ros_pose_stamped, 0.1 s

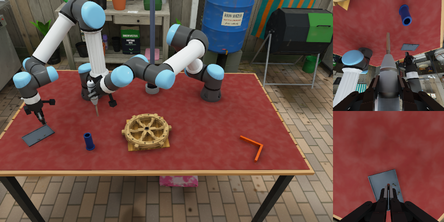R 434 -597 96, -3 3 -100, 85 52 -1, 2. L 490 -268 332, -47 -60 -65, 78 -62 1, 37. Camera 1388 24 1001, -76 5 -65, 3 100 4
right_pose: {position: {x: 0.4336, y: -0.5974, z: 0.0965}, orientation: {x: -0.489, y: -0.872, z: -0.007, w: 0.020}}
right_gripper: {position: 0.0018}
left_pose: {position: {x: 0.4902, y: -0.2677, z: 0.3320}, orientation: {x: 0.819, y: 0.394, z: -0.374, w: 0.186}}
left_gripper: {position: 0.0370}

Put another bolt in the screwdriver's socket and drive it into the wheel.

right_pose: {position: {x: 0.4413, y: -0.5718, z: 0.1241}, orientation: {x: -0.459, y: -0.883, z: -0.043, w: 0.081}}
right_gripper: {position: 0.0000}
left_pose: {position: {x: 0.4930, y: -0.2708, z: 0.3262}, orientation: {x: 0.818, y: 0.395, z: -0.374, w: 0.189}}
left_gripper: {position: 0.0272}
